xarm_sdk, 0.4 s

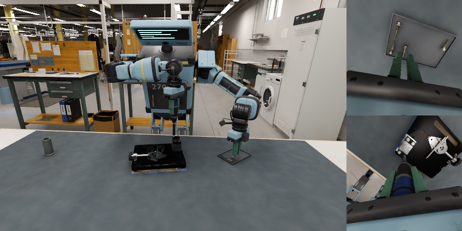R 458 70 983, 0 0 -100, 86 -51 0, 31. L 519 374 802, 0 0 -100, -69 72 0, 13. Base. Camera 1337 122 1271, -94 -6 -33, -7 100 1
right.set_servo_cartesian([458.4, 69.6, 983.3, -180.0, 0.0, 59.7])
right.set_gripper_position(242)
left.set_servo_cartesian([518.6, 374.2, 802.3, -179.9, 0.1, -136.2])
left.set_gripper_position(100)
base.move(0.0, 0.0, 0.0)

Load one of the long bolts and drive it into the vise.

right.set_servo_cartesian([458.5, 69.6, 979.3, -180.0, 0.0, 59.6])
right.set_gripper_position(2)
left.set_servo_cartesian([518.6, 374.2, 802.4, -179.9, 0.1, -136.2])
base.move(-0.1, 0.1, 0.0)
